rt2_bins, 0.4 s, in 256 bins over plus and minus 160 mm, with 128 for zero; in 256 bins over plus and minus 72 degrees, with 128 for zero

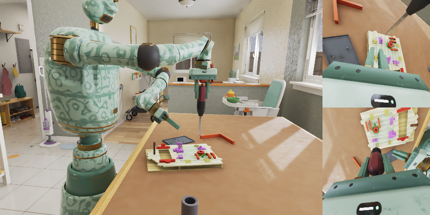R 574 -51 271, 0 -1 -100, -96 -27 0, 34. L 467 -9 111, 81 -13 -57, 3 -96 26, 12. Base. Camera 536 -992 410, -15 97 -20, 99 15 0

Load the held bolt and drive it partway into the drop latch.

0 131 128 97 128 128 128 198 133 152 121 123 177 150 227 128 128 128
